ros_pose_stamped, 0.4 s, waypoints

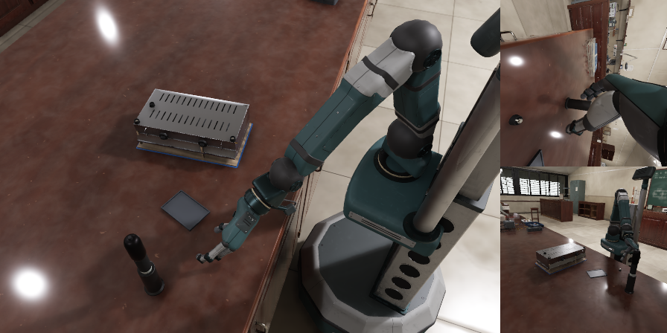R 338 507 103, 65 22 -73, -23 97 8, 66, tips 16 10 127, 21 87 127, 4 96 126. Base. Camera 13 847 944, 34 -53 -78, -84 -53 -1
pose: {position: {x: 0.3377, y: 0.5071, z: 0.1035}, orientation: {x: -0.091, y: 0.925, z: 0.081, w: 0.360}}
gripper: {position: 0.0662}
thumb: {thumb_x: 0.0157, thumb_y: 0.0104, thumb_z: 0.1270}
index: {index_x: 0.0206, index_y: 0.0875, index_z: 0.1274}
middle: {middle_x: 0.0041, middle_y: 0.0956, middle_z: 0.1260}
base: {forward: 0.0000, left: 0.0000, turn_left: 0.000}

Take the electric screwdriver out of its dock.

pose: {position: {x: 0.3607, y: 0.5708, z: 0.1495}, orientation: {x: -0.180, y: 0.819, z: 0.121, w: 0.532}}
gripper: {position: 0.0900}
thumb: {thumb_x: 0.0150, thumb_y: -0.0058, thumb_z: 0.1243}
index: {index_x: 0.0206, index_y: 0.0989, index_z: 0.1259}
middle: {middle_x: 0.0041, middle_y: 0.0997, middle_z: 0.1255}
base: {forward: 0.0001, left: 0.0000, turn_left: 0.000}
